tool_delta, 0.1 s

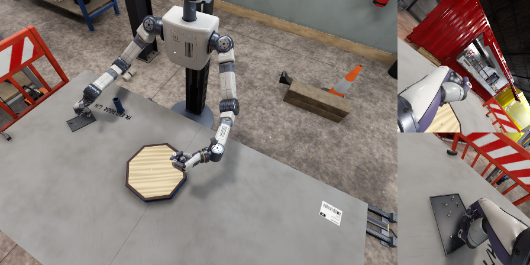R -661 1039 762, -3 98 -17, -99 0 13, 0, tips 18 39 106, 20 51 107, 7 45 63, -10 43 56, -22 41 51. L -90 806 386, -97 -5 26, 25 15 96, 0, tips 36 -65 102, 20 -35 72, 6 -33 72, -9 -29 69, -21 -28 67. Base. Camera 1048, 4 84 54, 100 -5 0

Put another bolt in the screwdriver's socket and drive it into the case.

R500500500t500504498i501496498m500500501r500500500l500500500 L499500500500500500500t497492495i502492482m500489484r499488486l499487479 B500500500
